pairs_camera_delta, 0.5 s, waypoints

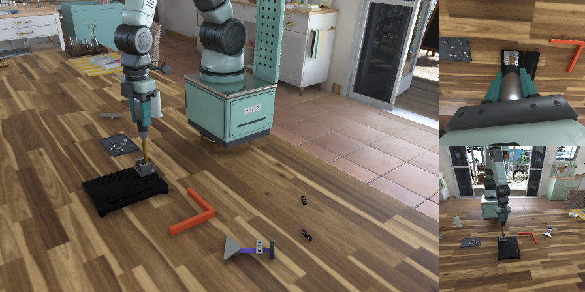R -222 -76 1015, -1 88 47, 75 32 -58, 34. Camera 613, 1 -88 -47

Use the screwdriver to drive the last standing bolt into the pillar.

position x=-1 y=+2 z=+3 rotation rx=-0.1 ry=+0.1 rz=+0.1 grip=-34
